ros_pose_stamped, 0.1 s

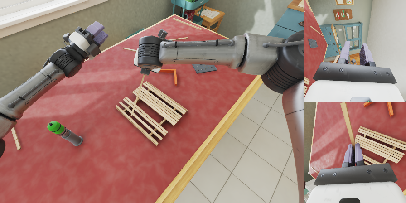R 649 -56 273, 62 0 -79, -33 -91 -26, 6. L 742 105 379, 63 -73 27, -31 8 95, 30. Base. Head -9 57. Camera 229 -11 647, 54 -8 -84, -15 -99 0
right_pose: {position: {x: 0.6489, y: -0.0556, z: 0.2727}, orientation: {x: -0.923, y: 0.204, z: -0.319, w: 0.070}}
right_gripper: {position: 0.0057}
left_pose: {position: {x: 0.7420, y: 0.1046, z: 0.3789}, orientation: {x: 0.584, y: 0.156, z: 0.346, w: 0.718}}
left_gripper: {position: 0.0297}
base: {forward: 0.0000, left: 0.0000, turn_left: 0.000}
head: {pan: -0.154, tilt: 0.995}

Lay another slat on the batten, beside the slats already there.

right_pose: {position: {x: 0.6488, y: -0.0554, z: 0.2738}, orientation: {x: -0.923, y: 0.203, z: -0.320, w: 0.070}}
right_gripper: {position: 0.0000}
left_pose: {position: {x: 0.7036, y: 0.0701, z: 0.3578}, orientation: {x: 0.601, y: 0.010, z: 0.323, w: 0.731}}
head: {pan: -0.153, tilt: 0.995}
